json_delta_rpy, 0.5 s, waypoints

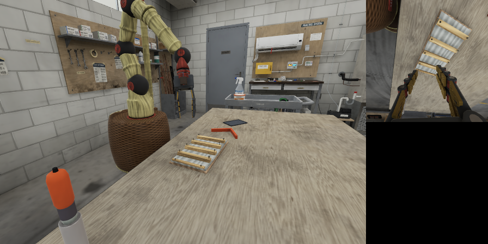R 403 -129 950, 18 -31 -93, 92 38 5, 55. Base. Camera 712 -817 1141, -41 86 -29, 91 42 -3

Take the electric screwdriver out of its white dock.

{"arm": {"position": {"x": -0.8, "y": -77.6, "z": 86.2}, "rotation": {"roll": 1.8, "pitch": 1.7, "yaw": -3.9}, "grip": 0.62}}
